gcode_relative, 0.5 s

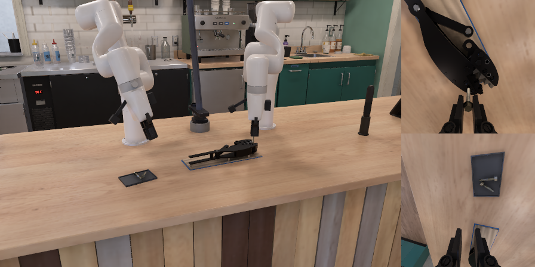R 453 -322 931, 16 29 -95, -97 -14 -20, 19. L 391 102 872, 1 -1 -100, -91 42 -1, 13. Camera 1464 -474 1268, -90 29 -32, 31 95 -1

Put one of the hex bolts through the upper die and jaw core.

T2 G91 G1 X0.2 Y-0.1 Z-6.1 A0.1 B-0.4 C-0.1 S0.3
